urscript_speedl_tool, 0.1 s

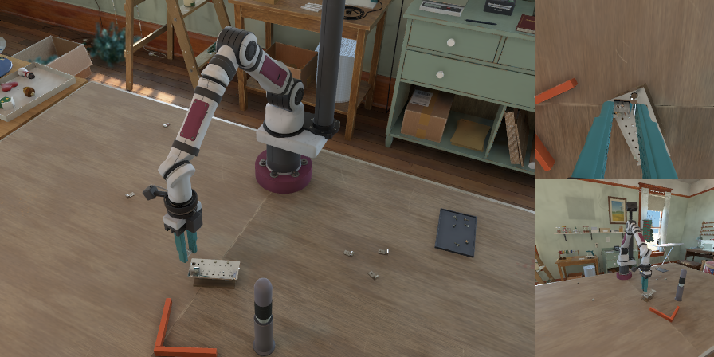R -190 860 708, -2 100 -3, 53 4 84, 23. Camera 1718, -1 67 75, 100 1 0

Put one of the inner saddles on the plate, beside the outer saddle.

speedl(in_tool([-0.093, -0.008, 0.033, -0.06, -0.02, -1.19]), a=5)
rq_move(207)
